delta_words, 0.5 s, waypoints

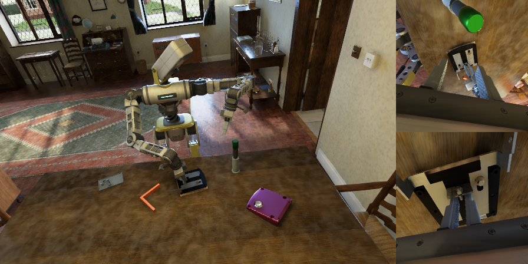R -180 932 900, 21 97 15, -26 -10 96, 13. L 73 703 1012, -30 91 -29, -17 -35 -92, 52. Base. Camera 987, -6 57 82, 99 11 0

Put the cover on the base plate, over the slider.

R left 18 up 54 near 2 tipnear 2 ccw 5 tipright 1 close 1 B500500500
